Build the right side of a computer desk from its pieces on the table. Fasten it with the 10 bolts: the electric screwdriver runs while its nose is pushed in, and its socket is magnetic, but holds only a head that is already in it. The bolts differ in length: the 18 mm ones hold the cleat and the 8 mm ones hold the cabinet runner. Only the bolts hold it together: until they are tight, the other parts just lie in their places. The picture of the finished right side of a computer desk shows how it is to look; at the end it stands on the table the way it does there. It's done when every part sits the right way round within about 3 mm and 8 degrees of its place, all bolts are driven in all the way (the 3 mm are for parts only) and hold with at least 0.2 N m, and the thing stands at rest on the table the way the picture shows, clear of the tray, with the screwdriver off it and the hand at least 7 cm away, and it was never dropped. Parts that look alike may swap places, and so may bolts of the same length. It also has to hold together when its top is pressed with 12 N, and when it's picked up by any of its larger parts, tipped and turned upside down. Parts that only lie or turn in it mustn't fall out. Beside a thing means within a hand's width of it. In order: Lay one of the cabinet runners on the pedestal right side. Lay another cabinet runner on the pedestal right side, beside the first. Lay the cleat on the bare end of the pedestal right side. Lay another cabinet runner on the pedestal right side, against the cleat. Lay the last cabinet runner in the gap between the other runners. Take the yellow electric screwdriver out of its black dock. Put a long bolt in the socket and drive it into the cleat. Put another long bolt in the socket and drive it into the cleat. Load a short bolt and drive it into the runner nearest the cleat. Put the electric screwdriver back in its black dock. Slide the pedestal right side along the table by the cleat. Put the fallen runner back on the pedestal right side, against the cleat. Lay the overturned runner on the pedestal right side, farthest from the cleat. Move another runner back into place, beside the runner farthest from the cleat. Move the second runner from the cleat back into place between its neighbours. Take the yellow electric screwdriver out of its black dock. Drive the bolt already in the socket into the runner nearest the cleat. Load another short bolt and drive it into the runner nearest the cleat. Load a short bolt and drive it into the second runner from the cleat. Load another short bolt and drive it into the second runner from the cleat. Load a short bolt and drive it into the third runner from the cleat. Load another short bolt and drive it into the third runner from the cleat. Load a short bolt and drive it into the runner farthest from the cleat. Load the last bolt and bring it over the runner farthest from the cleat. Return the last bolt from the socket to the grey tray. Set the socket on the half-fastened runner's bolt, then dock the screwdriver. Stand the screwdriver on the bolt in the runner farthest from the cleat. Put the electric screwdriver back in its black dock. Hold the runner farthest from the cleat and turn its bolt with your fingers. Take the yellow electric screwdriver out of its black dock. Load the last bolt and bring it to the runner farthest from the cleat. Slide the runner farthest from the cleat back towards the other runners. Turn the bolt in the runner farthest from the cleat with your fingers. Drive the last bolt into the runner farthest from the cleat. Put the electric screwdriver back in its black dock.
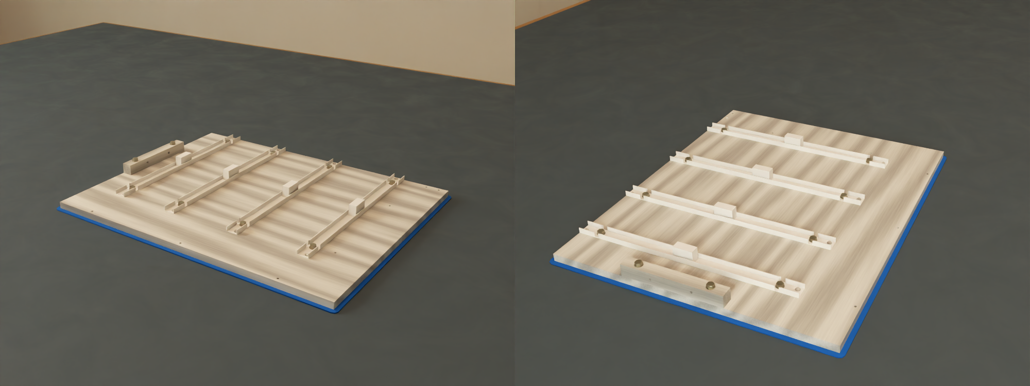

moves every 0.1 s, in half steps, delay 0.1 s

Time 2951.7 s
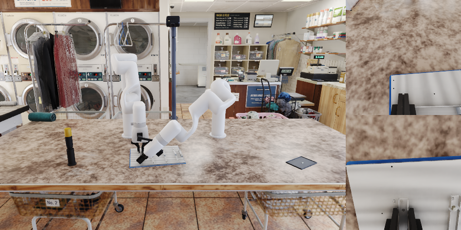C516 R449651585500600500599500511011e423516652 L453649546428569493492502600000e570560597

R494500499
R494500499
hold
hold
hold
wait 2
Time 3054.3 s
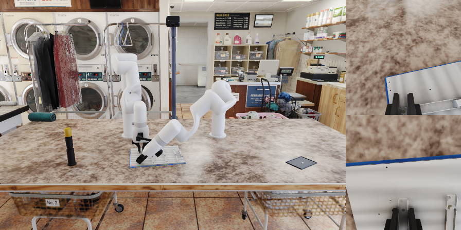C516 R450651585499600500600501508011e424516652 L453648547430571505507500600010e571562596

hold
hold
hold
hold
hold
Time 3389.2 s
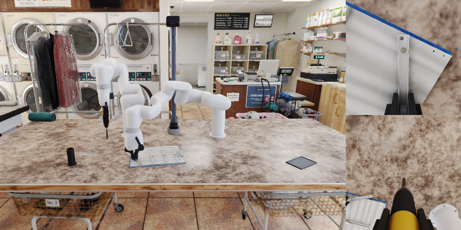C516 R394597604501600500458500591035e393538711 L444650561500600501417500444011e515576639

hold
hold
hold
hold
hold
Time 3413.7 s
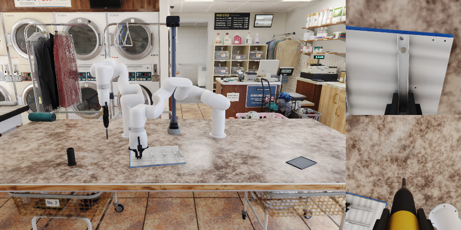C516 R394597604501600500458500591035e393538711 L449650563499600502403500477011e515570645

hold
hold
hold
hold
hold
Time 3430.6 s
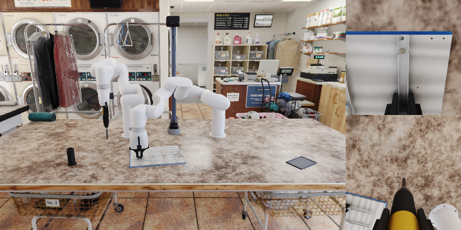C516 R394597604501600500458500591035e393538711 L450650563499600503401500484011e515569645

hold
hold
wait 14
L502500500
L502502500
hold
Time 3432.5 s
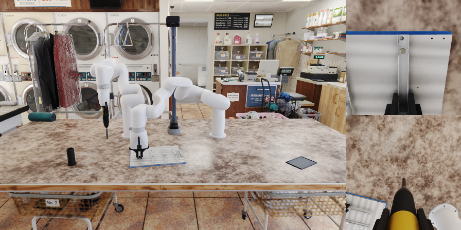C516 R394597604501600500458500591035e393538711 L451650564499600503401500484011e515569645

L500502500
L500502500498500500500
L500504500
hold
L502502500
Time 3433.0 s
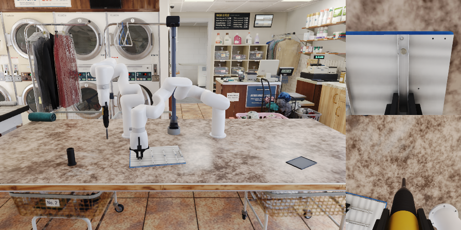C516 R394597604501600500458500591035e393538711 L451651563500600501401500484011e515569646

L502504500
hold
hold
hold
hold
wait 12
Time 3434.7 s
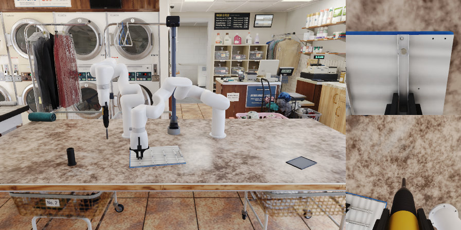C516 R394597604501600500458500591035e393538711 L451651564500600501401500484011e514569646

hold
hold
hold
hold
hold
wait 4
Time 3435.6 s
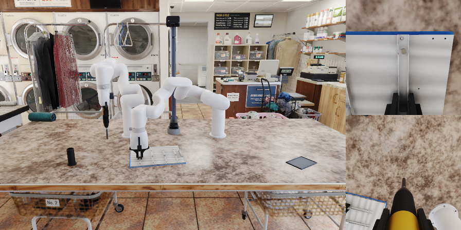C516 R394597604501600500458500591035e393538711 L451651564500600501401500484011e514569646

hold
hold
hold
hold
hold
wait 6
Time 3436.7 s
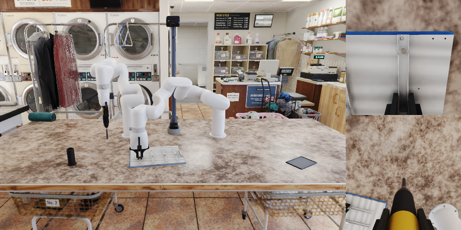C516 R394597604501600500458500591035e393538711 L451651564500600501401500484011e514569646

hold
hold
hold
hold
hold
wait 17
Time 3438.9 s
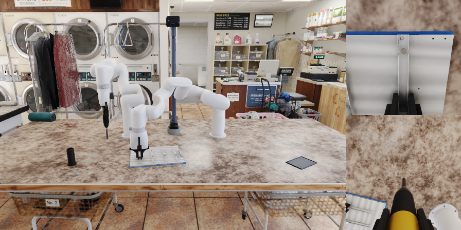C516 R394597604501600500458500591035e393538711 L451651564500600501401500484011e514569646

hold
hold
hold
hold
hold
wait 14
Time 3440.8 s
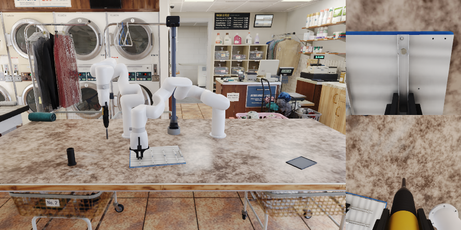C516 R394597604501600500458500591035e393538711 L451651564500600501401500484011e514569646

hold
hold
hold
hold
hold
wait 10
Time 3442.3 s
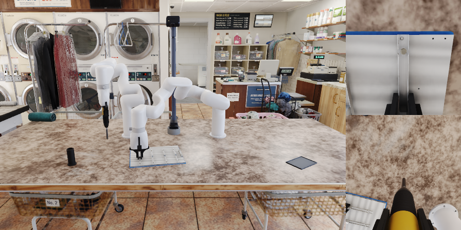C516 R394597604501600500458500591035e393538711 L451651564500600501401500484011e514569646

hold
hold
hold
hold
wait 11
L500502500
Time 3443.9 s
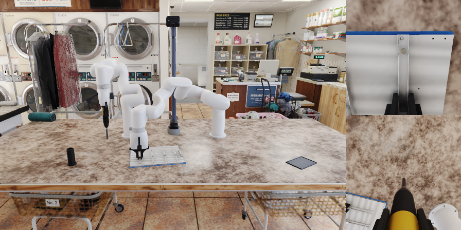C516 R394597604501600500458500591035e393538711 L451651564500600502401500484011e514569646

L500502500500500500515
hold
hold
hold
hold
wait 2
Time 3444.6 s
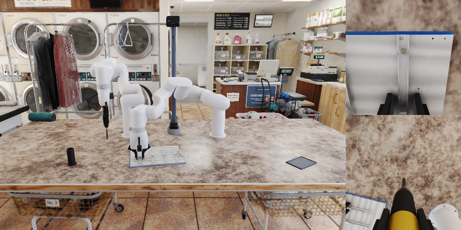C516 R394597604501600500458500591035e393538711 L451651564500600501401500484026e514569646

hold
hold
hold
hold
hold
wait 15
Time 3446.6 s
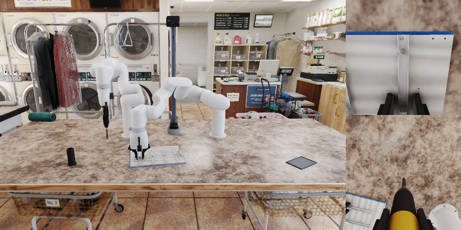C516 R394597604501600500458500591035e393538711 L451651564500600501401500484026e514569646

hold
hold
hold
hold
hold
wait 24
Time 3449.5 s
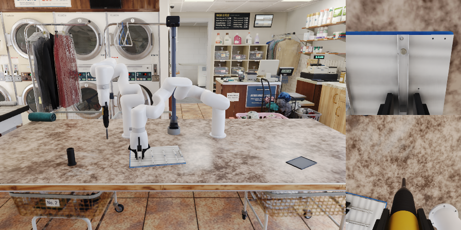C516 R394597604501600500458500591035e393538711 L451651564500600501401500484026e514569646

hold
hold
hold
hold
hold
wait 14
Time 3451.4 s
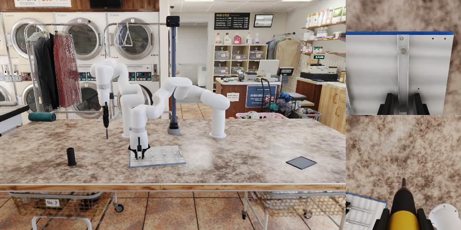C516 R394597604501600500458500591035e393538711 L451651564500600501401500484026e514569646

hold
hold
hold
hold
hold
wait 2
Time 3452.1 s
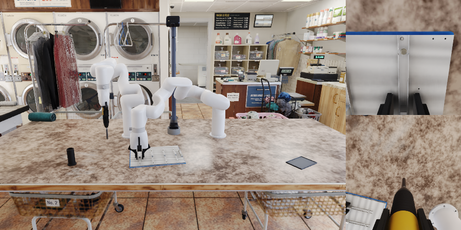C516 R394597604501600500458500591035e393538711 L451651564500600501401500484026e514569646

hold
hold
hold
hold
hold
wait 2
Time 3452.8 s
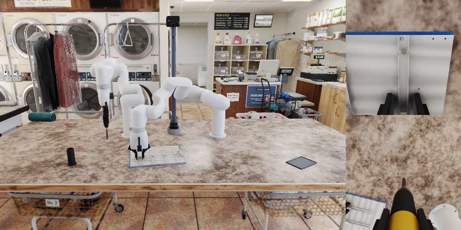C516 R394597604501600500458500591035e393538711 L451651564500600501401500484026e514569646

hold
hold
hold
hold
hold
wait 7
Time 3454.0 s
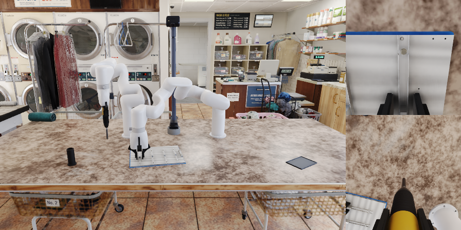C516 R394597604501600500458500591035e393538711 L451651564500600501401500484026e514569646

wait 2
L500498500
L500482500
L500460498500500500484
L499432498500508502500
L500422500500518502474
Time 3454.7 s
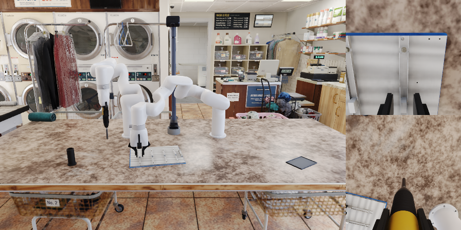C516 R394597604501600500458500591035e393538711 L451643564499600502401500487025e515565646

L501416496499532504500
L501420496498544508500
L501432496496546509500
L499446498495546511500
L500462498493548513500
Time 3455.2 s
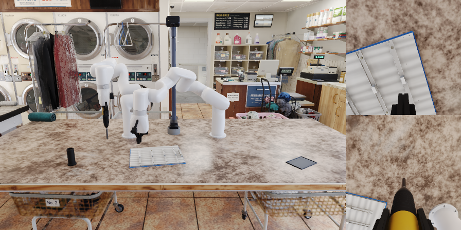C516 R394597604501600500458500591035e393538711 L451625563493600500402493520000e519557648

L501468494489550518500
L499482498486554521500e524456518
L501498496483556525500
L499516496481554526500
L499528496478552530500
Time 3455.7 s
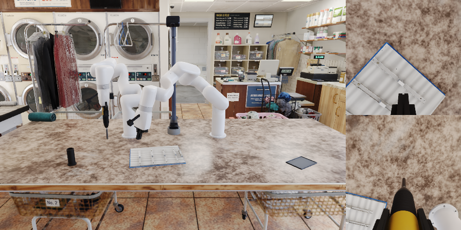C516 R394597604501600500458501591035e393538711 L451620561473596496427482566000e524546652

L498544500474550531500
L499552496471544532500
L498560500472540530500
L501558496472532528500
L500558498475528527500
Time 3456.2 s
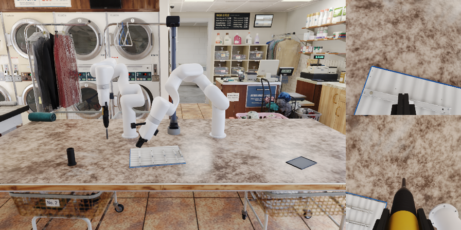C516 R394597604501600500458501591035e393538711 L450633561445583491466488593000e529541651

L503560497476522523500
L503550497481516518500
L498534500486512513500
L501516496
hold
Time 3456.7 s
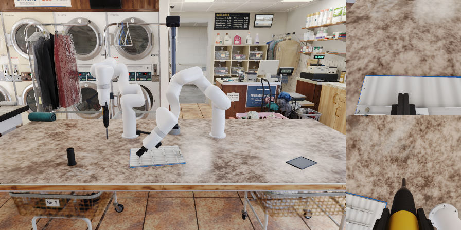C516 R394597604501600500458501591035e393538711 L451645560431571488483500599000e527544645

hold
L500500500
hold
hold
hold
hold
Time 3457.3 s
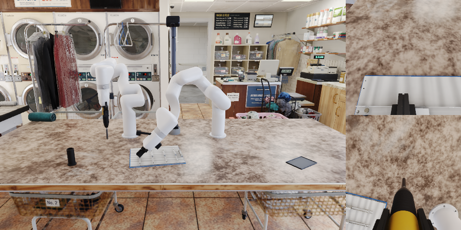C516 R394597604501600500458500591035e393538711 L451645560431571488483500599000e527545645

hold
hold
hold
hold
hold
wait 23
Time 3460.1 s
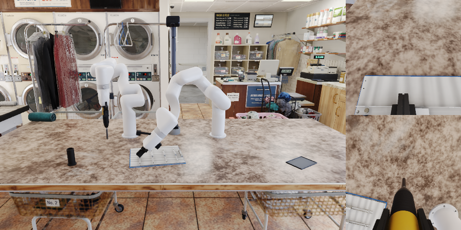C516 R394597604501600500458500591035e393538711 L451645560431571488483500599000e527545645

hold
hold
hold
hold
hold
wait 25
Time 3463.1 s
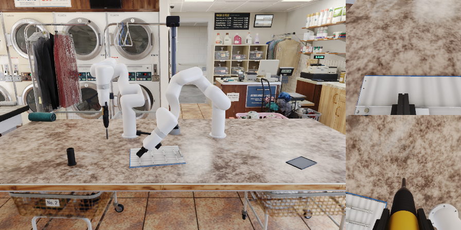C516 R394597604501600500458500591035e393538711 L451645560431571488483500599000e527545645

hold
hold
hold
hold
hold
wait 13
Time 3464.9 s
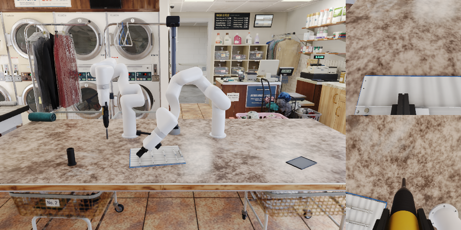C516 R394597604501600500458500591035e393538711 L451645560431571488483500599000e527545645

hold
hold
hold
hold
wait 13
L500502500
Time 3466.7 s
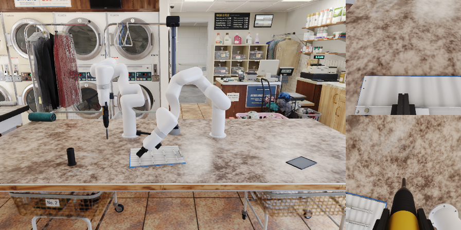C516 R394597604501600500458500591035e393538711 L451645560431571488483500599000e527545645

L498504500
L498508500
L498510500
L500510500
L500506500e502500492
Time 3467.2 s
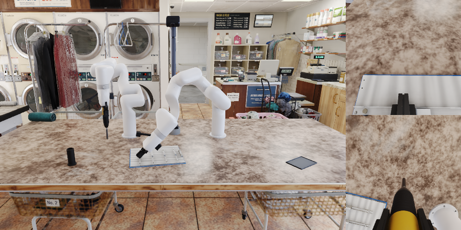C516 R394597604501600500458500591035e393538711 L451647560431571488483500599000e526546645

L500506500
hold
L498502501
hold
L500502500
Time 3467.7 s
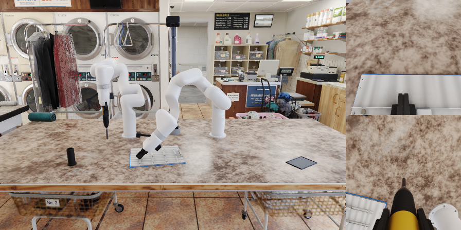C516 R394597604501600500458500591035e393538711 L450648560431571488483500599000e526546644

hold
hold
hold
hold
hold
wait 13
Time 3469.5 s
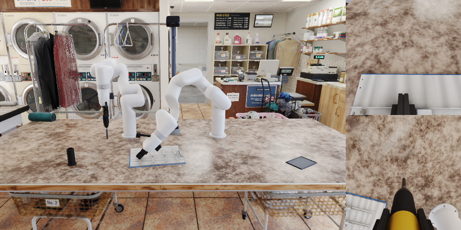C516 R394597604501600500458500591035e393538711 L450649560431571488483500599000e526546644

hold
hold
hold
hold
hold
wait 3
